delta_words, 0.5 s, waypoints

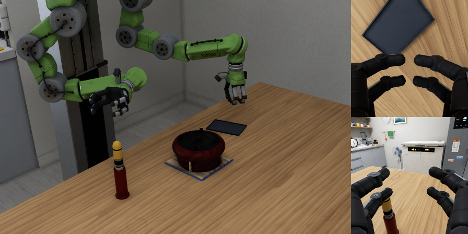R -260 604 1345, -33 1 -94, -94 1 33, 59, tips 18 -38 146, 18 38 146, -18 37 146, -18 -38 146. L 219 786 1750, 0 100 0, -28 0 96, 11, tips 18 13 131, 18 -14 130, -18 -13 131, -18 13 131. Base. Camera 883, -2 43 90, 100 4 0

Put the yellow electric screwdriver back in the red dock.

R left 1 up 1 tipaway 0 open 1t500500500i500500500m500500500r500500500 L up 1 tipaway 0 open 1t500499500i500500500m500501500r500499500 B500500500
